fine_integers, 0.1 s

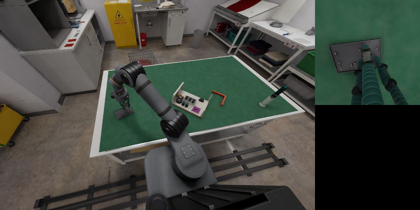R 581 301 47, 9 4 -100, 82 -57 5, 34. Base. Camera 12 153 770, 58 -13 -80, -22 -98 0
58121,30106,4694,27762,14620,1524,3388,0,0,0

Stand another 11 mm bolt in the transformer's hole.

59004,32364,3756,27759,14617,1786,3392,0,0,0
